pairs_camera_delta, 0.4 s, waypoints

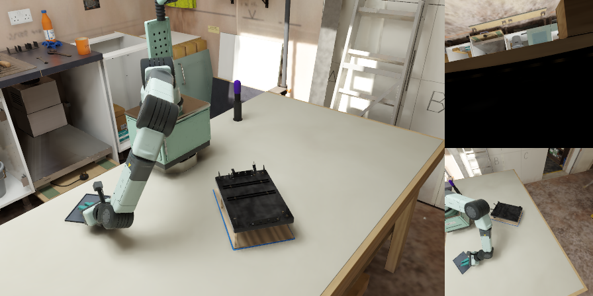R -462 203 1317, -69 0 73, -67 38 -63, 12. Camera 838, -3 -87 -50

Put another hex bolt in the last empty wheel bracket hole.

position x=+0 y=+0 z=+0 grip=-12
